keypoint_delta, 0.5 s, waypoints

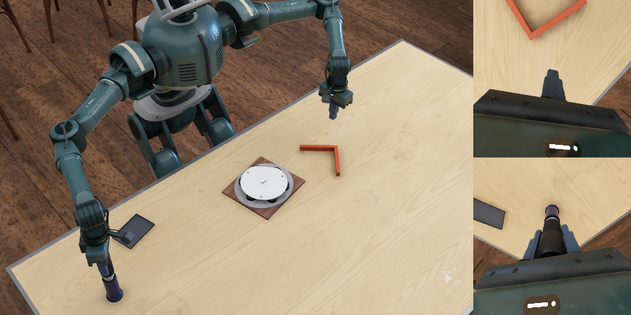R -380 1281 884, 0 100 0, 8 0 -100, 37. L 306 1334 1532, 0 100 0, -71 0 71, 0. Base. Camera 1432, -2 71 71, 100 2 0

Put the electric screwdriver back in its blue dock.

R501503500498500523502500477 L500500500500500499500500499 B500500500
